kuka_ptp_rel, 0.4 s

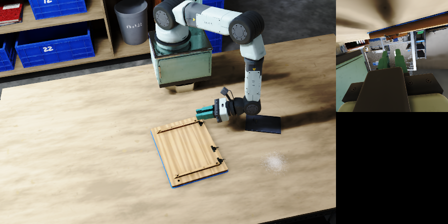R joints -39 75 -6 98 -35 76 -9, 311 14 62, -25 -93 -29, 97 -26 0, 18. Camera 1352 -247 1173, -70 9 -71, 18 98 -6

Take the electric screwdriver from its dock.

PTP_REL {A1 -1.26, A2 -15.53, A3 5.03, A4 10.02, A5 3.32, A6 -6.04, A7 0.69}
GRIP(58.2)
